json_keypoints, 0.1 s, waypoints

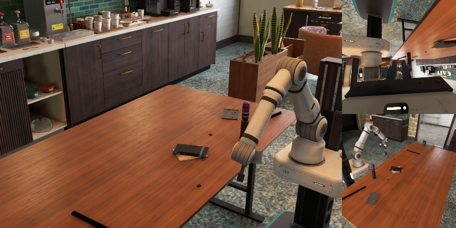R 418 -95 142, -79 -31 -52, 39 -92 -3, 13. Base. Camera 1684 613 930, -69 -62 -39, -67 74 0
{"arm": {"points": [513.5, -57.3, 204.2, 411.9, -79.8, 142.2, 424.7, -110.3, 141.1]}, "base": [0.0, 0.0, 0.000]}

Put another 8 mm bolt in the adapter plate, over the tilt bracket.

{"arm": {"points": [466.5, -157.4, 218.7, 364.7, -169.1, 154.0, 374.6, -200.7, 152.7]}}
